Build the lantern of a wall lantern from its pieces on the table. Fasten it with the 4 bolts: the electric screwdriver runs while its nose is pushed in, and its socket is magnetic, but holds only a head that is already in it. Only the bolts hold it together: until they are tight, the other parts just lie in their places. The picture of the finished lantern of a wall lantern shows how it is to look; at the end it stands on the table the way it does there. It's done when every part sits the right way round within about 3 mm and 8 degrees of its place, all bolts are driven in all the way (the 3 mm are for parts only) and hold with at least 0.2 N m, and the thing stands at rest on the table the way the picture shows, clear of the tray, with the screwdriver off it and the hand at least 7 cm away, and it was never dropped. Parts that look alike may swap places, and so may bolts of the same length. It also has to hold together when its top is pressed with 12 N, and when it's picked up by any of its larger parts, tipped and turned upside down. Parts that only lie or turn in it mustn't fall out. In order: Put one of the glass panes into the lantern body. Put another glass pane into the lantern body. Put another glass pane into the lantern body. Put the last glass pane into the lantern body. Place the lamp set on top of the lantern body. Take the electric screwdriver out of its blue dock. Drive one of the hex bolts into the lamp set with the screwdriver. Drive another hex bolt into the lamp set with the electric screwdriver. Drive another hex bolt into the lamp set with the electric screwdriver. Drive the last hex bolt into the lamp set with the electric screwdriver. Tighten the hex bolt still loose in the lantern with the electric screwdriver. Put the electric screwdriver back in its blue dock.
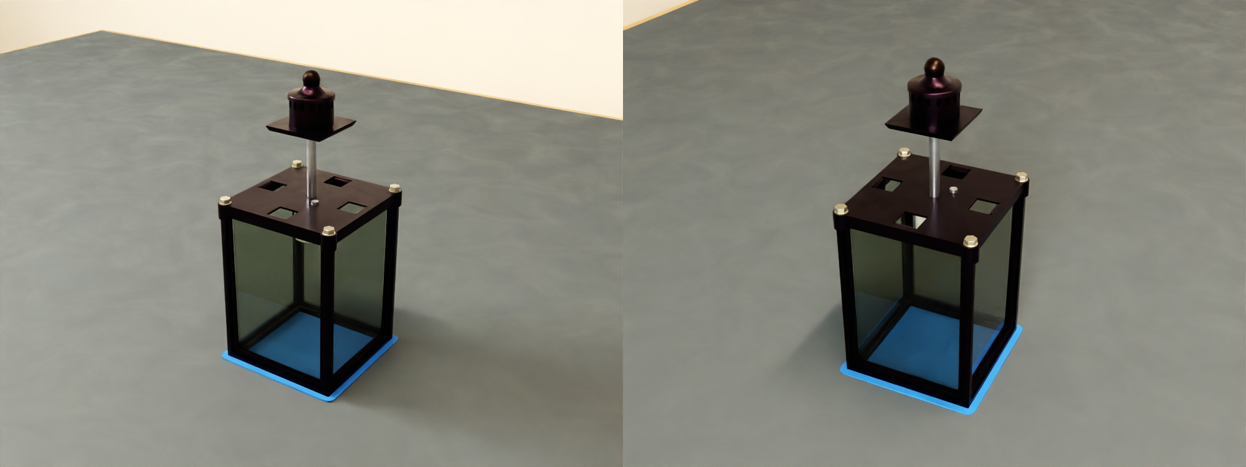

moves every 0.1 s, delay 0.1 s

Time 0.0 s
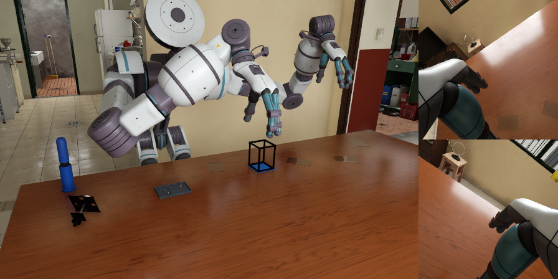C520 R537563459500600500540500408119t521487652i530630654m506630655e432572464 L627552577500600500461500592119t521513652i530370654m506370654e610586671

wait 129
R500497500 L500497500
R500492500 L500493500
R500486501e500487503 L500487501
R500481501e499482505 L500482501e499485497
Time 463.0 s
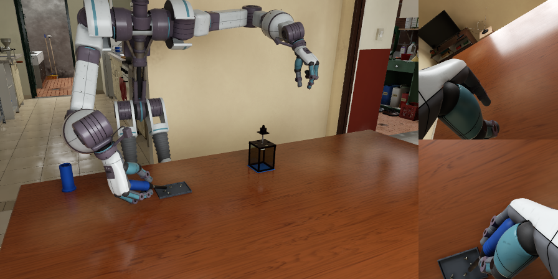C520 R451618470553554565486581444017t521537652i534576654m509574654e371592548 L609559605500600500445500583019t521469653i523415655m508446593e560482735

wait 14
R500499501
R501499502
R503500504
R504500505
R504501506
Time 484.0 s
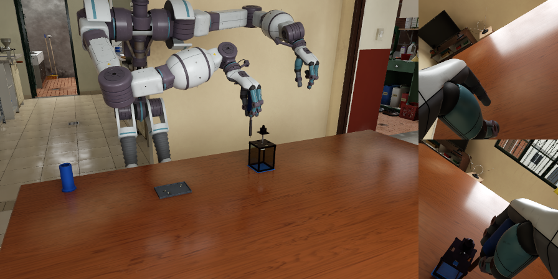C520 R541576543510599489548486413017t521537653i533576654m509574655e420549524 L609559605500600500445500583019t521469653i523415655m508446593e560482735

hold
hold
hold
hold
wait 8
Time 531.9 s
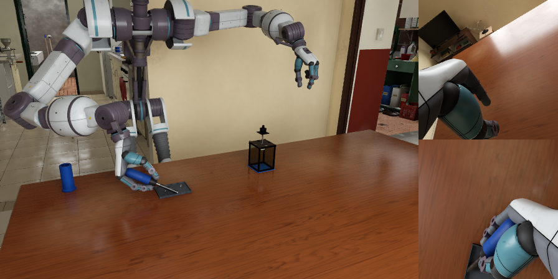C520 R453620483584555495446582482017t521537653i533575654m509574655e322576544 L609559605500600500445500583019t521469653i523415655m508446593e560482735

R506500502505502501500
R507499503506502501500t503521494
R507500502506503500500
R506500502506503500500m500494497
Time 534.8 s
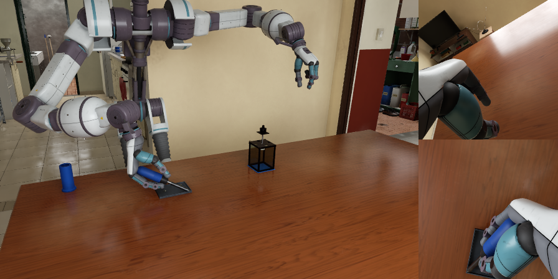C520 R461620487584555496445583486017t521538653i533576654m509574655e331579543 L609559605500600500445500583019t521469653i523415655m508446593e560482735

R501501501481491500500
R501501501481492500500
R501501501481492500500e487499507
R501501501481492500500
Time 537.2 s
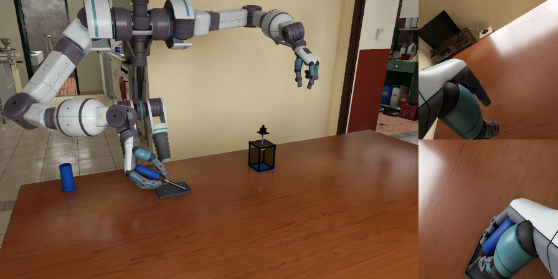C520 R458619487585552491452569447017t521538653i533575654m509574655e320577547 L609559605500600500445500583019t521469653i523415655m508446593e560482735

R494496500
hold
hold
hold
hold
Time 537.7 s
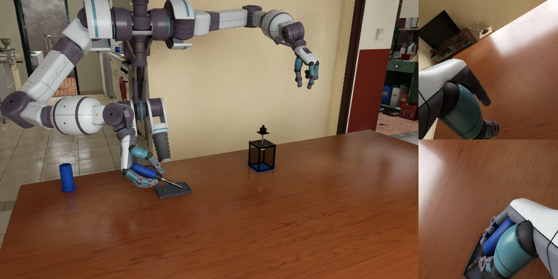C520 R456617487585552491452569447017t521538653i533575654m509574655e317576547 L609559605500600500445500583019t521469653i523415655m508446593e560482735

hold
hold
hold
hold
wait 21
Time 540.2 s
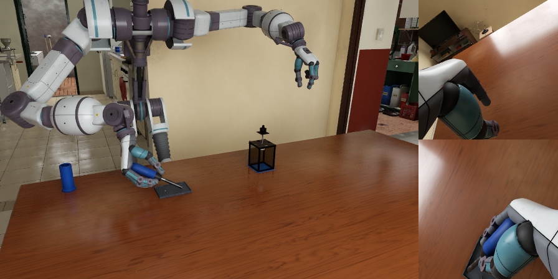C520 R456617487585552491452569447017t521538653i533575654m509574655e317576547 L609559605500600500445500583019t521469653i523415655m508446593e560482735

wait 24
R500498500
R499496500
R499492499
R501488498499499501500
R507484497497496504500e506493488
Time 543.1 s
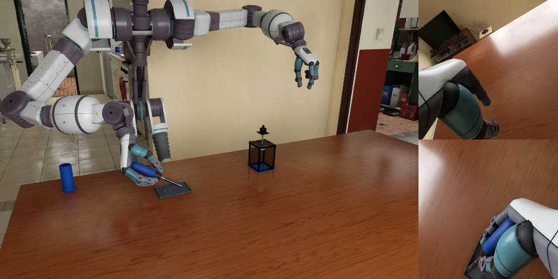C520 R456616487585552491452569447017t521538653i533575654m509574655e317575547 L609559605500600500445500583019t521469653i523415655m508446593e560482735

R515480497494493507500
R525476497492491510500
R535475498490488512500e537493471
R543473501490487514500
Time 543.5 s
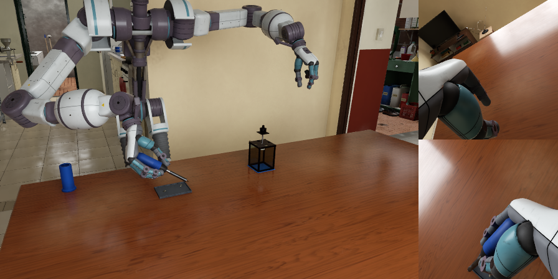C520 R463608486580560494451559436017t521538653i533575654m509574655e323573541 L609559605500600500445500583019t521469653i523415655m508446593e560482735

R548474506490487514500e552491469
R551474512491488513500m499493497
R551477515491488512500e556491476
R550479517492489511500
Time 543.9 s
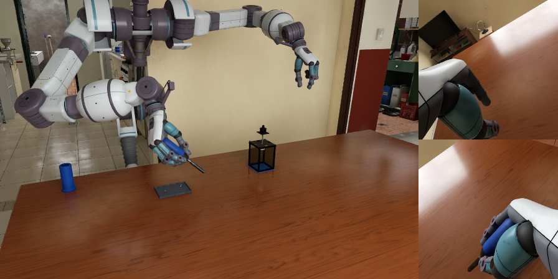C520 R481598489569573498455541421017t521538653i533575654m509574655e342570529 L609559605500600500445500583019t521469653i523415655m508446593e560482735

R549479518492490510500e555488481
R549480519493490510500
R549480520494490510500e557484486
R550481521494490510500
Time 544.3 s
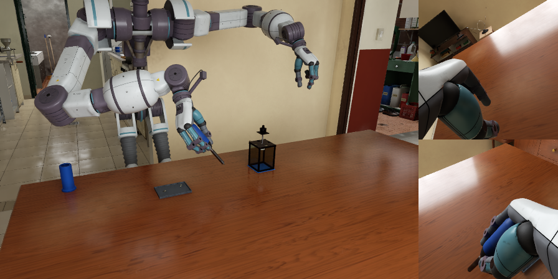C520 R501591496558582499462526411017t521538653i533575654m509574655e365566522 L609559605500600500445500583019t521469653i523415655m508446593e560482735

R550482522494490510500e558481492
R550484523494490510500
R551483523494490509500e558477497
R552484523494489509500
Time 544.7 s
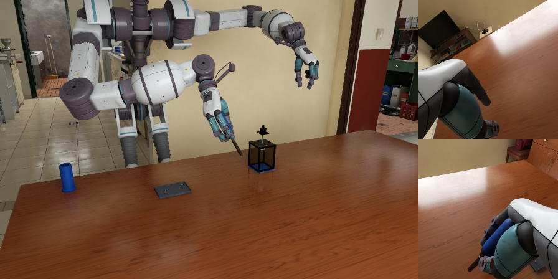C520 R520585505546589499473513405017t521538653i533575654m509574655e388559519 L609559605500600500445500583019t521469653i523415655m508446593e560482735

R552485523493489510500e558474503
R550487525493488511500
R549485527493488511500e556471508
R548485530493487512500e554457505
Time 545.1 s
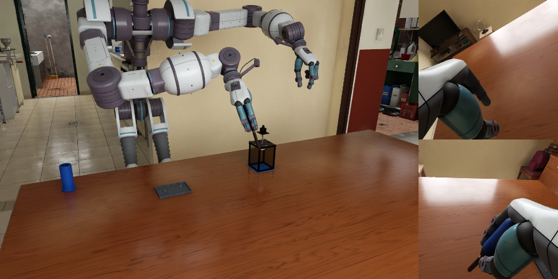C520 R540580515532595497487501401017t521538653i533575654m509574655e412549521 L609559605500600500445500583019t521469653i523415655m508446593e560482735

R547486532492485512500e554440503
R543488532492484513500e550444508
R536493529493485513500
R528497526494487511500e534480517
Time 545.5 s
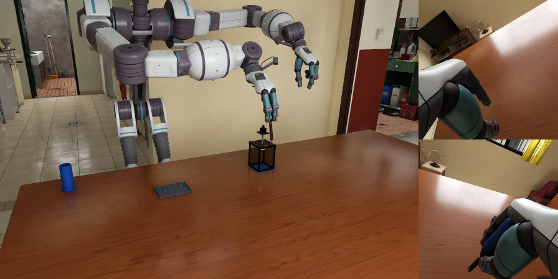C520 R558575527516598491508490401017t521538653i533575654m509574655e434529524 L609559605500600500445500583019t521469653i523415655m508446593e560482735

R519500519495489508500
R511501513497492505500
R504503506499496503500
R501502502
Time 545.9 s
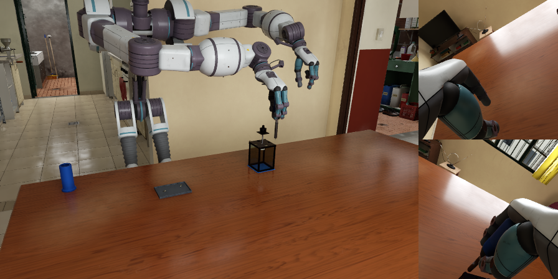C520 R564576534507599487523486404017t521538653i533575654m509574655e445523530 L609559605500600500445500583019t521469653i523415655m508446593e560482735

hold
R500500501500500499500
hold
hold
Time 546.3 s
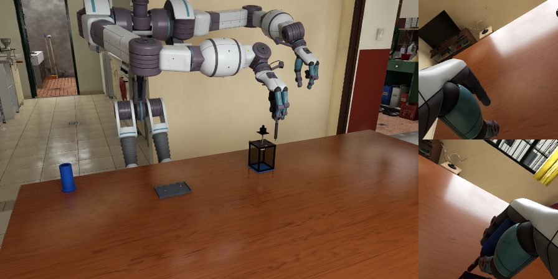C520 R564576535507599487523485404017t521538653i533575654m509574655e445524531 L609559605500600500445500583019t521469653i523415655m508446593e560482735

hold
hold
hold
hold
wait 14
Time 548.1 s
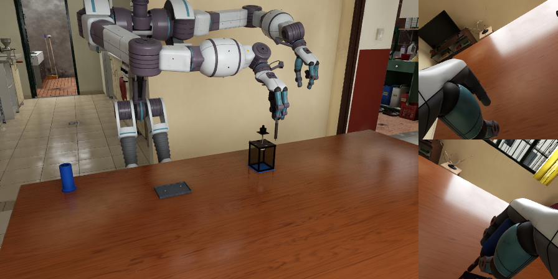C520 R564576535507599487523485404017t521538653i533575654m509574655e445524530 L609559605500600500445500583019t521469653i523415655m508446593e560482735

R500500500t503521493
R499502499
R500504499
R500505500
R501505500
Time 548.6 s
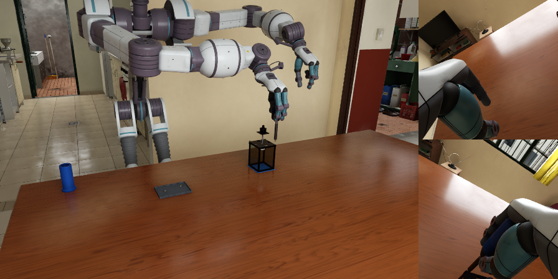C520 R564577534507599487523485404017t521538653i533575654m509574655e445524530 L609559605500600500445500583019t521469653i523415655m508446593e560482735

R500505500
R500504499
hold
R500501500
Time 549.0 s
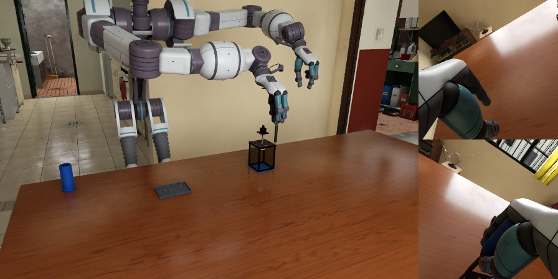C520 R564580534507599487523485404017t521538653i533575654m509574655e445526531 L609559605500600500445500583019t521469653i523415655m508446593e560482735

R499501500
R499502501
R500499500
hold
